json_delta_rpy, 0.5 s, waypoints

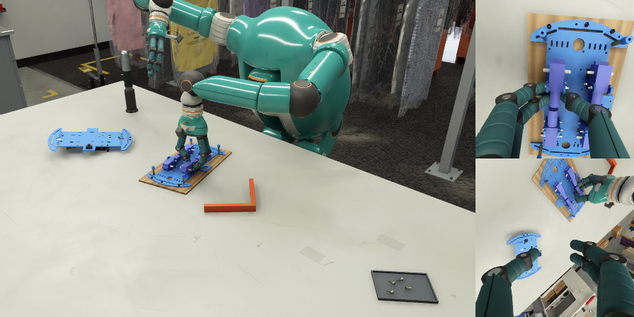R 486 -168 246, 49 30 -82, 36 79 51, 47, tips 0 -33 145, 12 31 146, -12 32 146. L 552 77 31, 10 4 -99, 29 -96 -1, 11, tips 0 14 146, 12 -17 146, -12 -12 146. Base. Camera 1278 932 651, -64 -60 -48, -68 73 0

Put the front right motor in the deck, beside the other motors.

{"right": {"position": {"x": 0.1, "y": 0.0, "z": -0.1}, "grip": 0.38, "thumb": {"thumb_x": 0.0, "thumb_y": -0.3, "thumb_z": 0.0}, "index": {"index_x": 0.0, "index_y": 0.1, "index_z": -0.1}, "middle": {"middle_x": 0.0, "middle_y": 0.1, "middle_z": -0.1}}, "left": {"position": {"x": -0.6, "y": -0.2, "z": -1.7}, "rotation": {"roll": 0.0, "pitch": 0.1, "yaw": 0.0}, "grip": 0.00, "thumb": {"thumb_x": 0.0, "thumb_y": -26.2, "thumb_z": -13.2}, "index": {"index_x": 0.0, "index_y": 23.6, "index_z": -11.7}, "middle": {"middle_x": 0.0, "middle_y": 20.6, "middle_z": -9.9}}, "base": {"forward": 0.0, "left": 0.2, "turn_left": 0.0}}
